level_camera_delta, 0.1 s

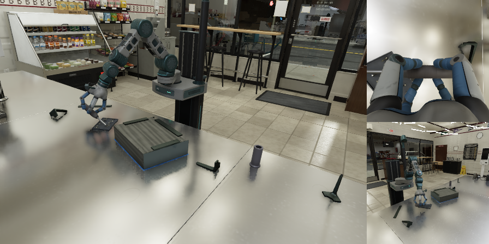R -505 524 1267, -48 87 -15, -23 4 97, 42, tips 0 -31 155, 31 0 155, 0 30 155, -31 0 155. Base. Camera 1358, 2 41 91, 100 -5 0

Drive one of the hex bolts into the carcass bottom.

R492494508499500498485t500519491i467499482m503468482r531499483 B500500500
